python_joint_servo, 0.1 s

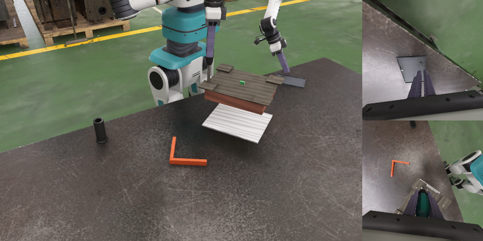R joints 100 62 -81 118 -77 105 -163, 377 -276 320, -2 -2 -100, -66 75 0, 27. L joints 53 61 -91 122 -155 76 -79, 422 310 44, 44 22 -87, -44 90 0, 8. Torso joints 409. Base. Camera 1045 -1125 802, -56 58 -59, 72 69 0
right.servo_j([1.745, 1.087, -1.411, 2.057, -1.342, 1.830, -2.853])
right.gripper.move(0.027)
left.servo_j([0.917, 1.073, -1.590, 2.136, -2.709, 1.325, -1.371])
left.gripper.move(0.008)
torso.move(0.409)
base.move(0.000, 0.000, 0.000)

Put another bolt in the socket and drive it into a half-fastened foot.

right.servo_j([1.743, 1.087, -1.412, 2.056, -1.342, 1.829, -2.854])
right.gripper.move(0.000)
left.servo_j([0.918, 1.072, -1.590, 2.135, -2.707, 1.326, -1.372])
left.gripper.move(0.009)
